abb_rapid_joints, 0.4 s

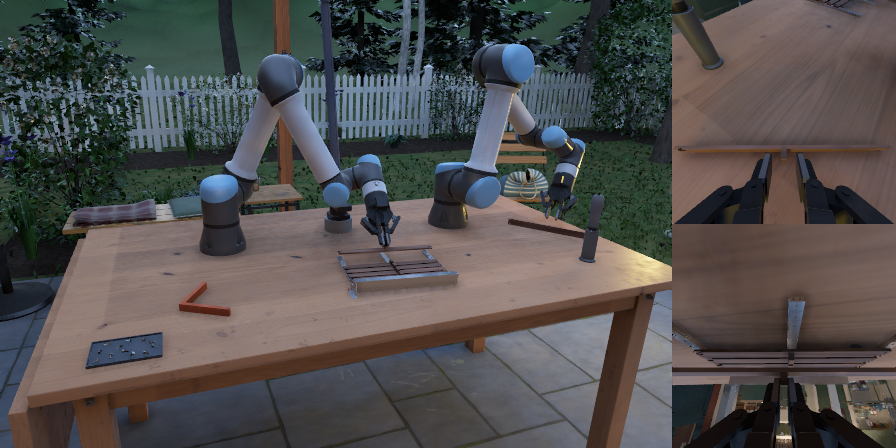R joints 64 26 125 170 136 -116, 327 35 77, 74 -10 -66, 14 99 0, 7. L joints -96 12 123 98 72 -156, 237 747 63, 36 -53 -77, -82 -57 1, 26. Camera 1639 -570 612, -90 31 -32, 32 95 1
T_ROB_R: MoveAbsJ [64.0,26.0,124.9,170.1,135.9,-115.9], vmax, fine, tool0;
T_ROB_R: g_MoveTo 6.7;
T_ROB_L: MoveAbsJ [-95.7,11.6,122.6,98.2,71.6,-156.4], vmax, fine, tool0;
T_ROB_L: g_MoveTo 25.8;

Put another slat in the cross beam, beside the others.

T_ROB_R: MoveAbsJ [64.1,29.4,124.1,174.1,136.4,-117.4], vmax, fine, tool0;
T_ROB_R: g_MoveTo 0.0;
T_ROB_L: MoveAbsJ [-95.8,11.7,122.5,98.1,71.6,-156.4], vmax, fine, tool0;
